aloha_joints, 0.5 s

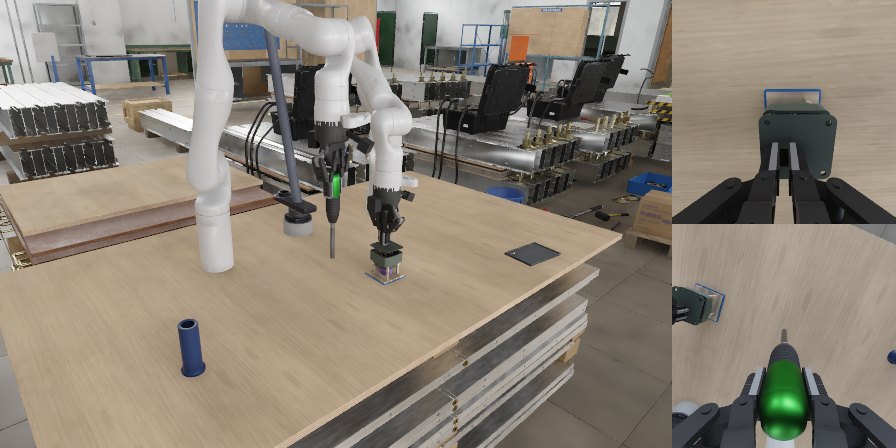R joints 37 11 24 93 -5 75 8, 436 -209 317, 2 1 -100, 34 -94 0, 32. L joints 69 37 40 101 -29 53 -104, 392 11 119, 0 0 -100, 100 -5 0, 7. Camera 1218 -855 645, -71 59 -38, 64 77 1
[1.213, 0.649, 0.699, 1.755, -0.512, 0.929, -1.813, 0.08, 0.644, 0.197, 0.418, 1.622, -0.089, 1.317, 0.133, 0.38]

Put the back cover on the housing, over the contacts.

[1.203, 0.667, 0.685, 1.770, -0.529, 0.897, -1.799, 0.00, 0.644, 0.196, 0.418, 1.620, -0.088, 1.320, 0.133, 0.27]
